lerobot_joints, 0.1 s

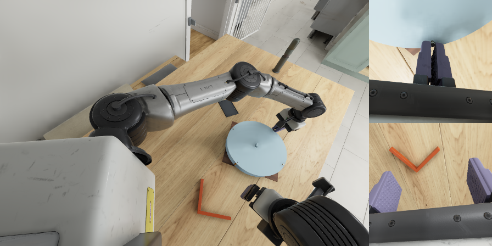R joints 84 14 -78 123 82 -98 67, 362 38 274, 13 11 -98, 64 -77 0, 94. L joints 80 31 -103 44 102 -82 -155, 644 349 68, -20 -5 -98, -22 98 0, 5. Torso joints 548. Base. Camera 165 66 680, 4 49 -87, 100 -8 0
{"right_j1.pos": 84.1, "right_j2.pos": 13.7, "right_j3.pos": -77.7, "right_j4.pos": 122.5, "right_j5.pos": 81.5, "right_j6.pos": -98.3, "right_j7.pos": 66.7, "right_grip.pos": 100, "left_j1.pos": 79.8, "left_j2.pos": 30.5, "left_j3.pos": -103.0, "left_j4.pos": 44.2, "left_j5.pos": 102.2, "left_j6.pos": -82.0, "left_j7.pos": -155.0, "left_grip.pos": 5, "t1.pos": 548.0, "forward.pos": 0.0, "left.pos": 0.0, "turn_left.pos": 0.0}

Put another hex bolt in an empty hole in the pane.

{"right_j1.pos": 84.1, "right_j2.pos": 13.7, "right_j3.pos": -77.7, "right_j4.pos": 122.5, "right_j5.pos": 81.5, "right_j6.pos": -98.3, "right_j7.pos": 66.6, "right_grip.pos": 100, "left_j1.pos": 79.7, "left_j2.pos": 30.4, "left_j3.pos": -102.9, "left_j4.pos": 43.7, "left_j5.pos": 102.2, "left_j6.pos": -81.8, "left_j7.pos": -155.4, "left_grip.pos": 0, "t1.pos": 548.0, "forward.pos": 0.0, "left.pos": -0.1, "turn_left.pos": 0.0}
